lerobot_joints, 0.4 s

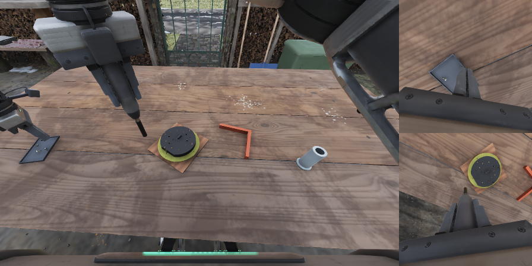R joints 113 -13 -83 70 -69 99 51, 346 148 277, -1 0 -100, 58 -81 -1, 31. L joints 97 73 -113 60 -75 78 -56, 421 571 51, -1 -8 -100, -65 -76 7, 2. Torso joints 325. Base. Head 0 50. Camera 117 0 434, 64 0 -77, 0 -100 0
{"right_j1.pos": 113.2, "right_j2.pos": -13.3, "right_j3.pos": -82.7, "right_j4.pos": 70.0, "right_j5.pos": -68.6, "right_j6.pos": 98.9, "right_j7.pos": 51.1, "right_grip.pos": 28, "left_j1.pos": 96.7, "left_j2.pos": 72.8, "left_j3.pos": -113.4, "left_j4.pos": 60.4, "left_j5.pos": -75.1, "left_j6.pos": 78.1, "left_j7.pos": -55.7, "left_grip.pos": 2, "t1.pos": 325.4, "forward.pos": 0.0, "left.pos": 0.0, "turn_left.pos": 0.0, "pan.pos": 0.0, "tilt.pos": 50.1}

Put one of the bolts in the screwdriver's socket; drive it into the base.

{"right_j1.pos": 112.6, "right_j2.pos": -13.2, "right_j3.pos": -83.2, "right_j4.pos": 70.7, "right_j5.pos": -69.0, "right_j6.pos": 98.2, "right_j7.pos": 51.4, "right_grip.pos": 19, "left_j1.pos": 97.0, "left_j2.pos": 76.0, "left_j3.pos": -108.4, "left_j4.pos": 70.4, "left_j5.pos": -64.7, "left_j6.pos": 86.1, "left_j7.pos": -23.6, "left_grip.pos": 3, "t1.pos": 332.5, "forward.pos": -0.1, "left.pos": 0.1, "turn_left.pos": 0.0, "pan.pos": 0.0, "tilt.pos": 50.0}
